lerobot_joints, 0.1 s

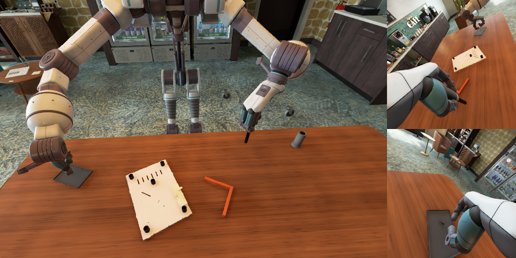R joints 59 48 -64 70 59 -111 165, 614 -521 812, 0 1 -100, -84 -54 -1, 6, tips 24 39 133, 26 77 136, 8 54 93. L joints 42 50 -24 110 69 -82 -18, 623 281 1043, -1 9 -100, -62 78 8, 18, tips 21 -37 153, 35 -78 155, 8 -75 154. Torso joints 556. Base. Camera 1112 38 1487, -73 3 -68, 5 100 -2
{"right_j1.pos": 59.3, "right_j2.pos": 48.4, "right_j3.pos": -64.2, "right_j4.pos": 70.2, "right_j5.pos": 58.8, "right_j6.pos": -111.3, "right_j7.pos": 165.0, "right_grip.pos": 5, "right_thumb_x.pos": 24.2, "right_thumb_y.pos": 39.2, "right_thumb_z.pos": 133.5, "right_index_x.pos": 26.2, "right_index_y.pos": 77.3, "right_index_z.pos": 135.5, "right_middle_x.pos": 8.3, "right_middle_y.pos": 54.4, "right_middle_z.pos": 92.5, "left_j1.pos": 41.6, "left_j2.pos": 49.7, "left_j3.pos": -23.6, "left_j4.pos": 110.3, "left_j5.pos": 69.3, "left_j6.pos": -81.8, "left_j7.pos": -18.0, "left_grip.pos": 16, "left_thumb_x.pos": 21.3, "left_thumb_y.pos": -37.2, "left_thumb_z.pos": 152.5, "left_index_x.pos": 35.0, "left_index_y.pos": -77.5, "left_index_z.pos": 154.9, "left_middle_x.pos": 8.4, "left_middle_y.pos": -74.6, "left_middle_z.pos": 154.0, "t1.pos": 555.9, "forward.pos": 0.0, "left.pos": 0.0, "turn_left.pos": 0.0}

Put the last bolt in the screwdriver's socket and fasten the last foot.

{"right_j1.pos": 59.2, "right_j2.pos": 48.4, "right_j3.pos": -64.2, "right_j4.pos": 70.3, "right_j5.pos": 58.8, "right_j6.pos": -111.2, "right_j7.pos": 165.0, "right_grip.pos": 6, "right_thumb_x.pos": 23.9, "right_thumb_y.pos": 38.9, "right_thumb_z.pos": 133.5, "right_index_x.pos": 25.8, "right_index_y.pos": 77.3, "right_index_z.pos": 135.5, "right_middle_x.pos": 8.8, "right_middle_y.pos": 54.2, "right_middle_z.pos": 92.8, "left_j1.pos": 46.1, "left_j2.pos": 44.8, "left_j3.pos": -27.4, "left_j4.pos": 108.8, "left_j5.pos": 67.4, "left_j6.pos": -83.6, "left_j7.pos": -17.8, "left_grip.pos": 3, "left_thumb_x.pos": 27.0, "left_thumb_y.pos": -69.6, "left_thumb_z.pos": 140.3, "left_index_x.pos": 30.4, "left_index_y.pos": -55.1, "left_index_z.pos": 146.0, "left_middle_x.pos": 8.0, "left_middle_y.pos": -61.2, "left_middle_z.pos": 147.9, "t1.pos": 556.1, "forward.pos": -0.1, "left.pos": 0.0, "turn_left.pos": 0.0}
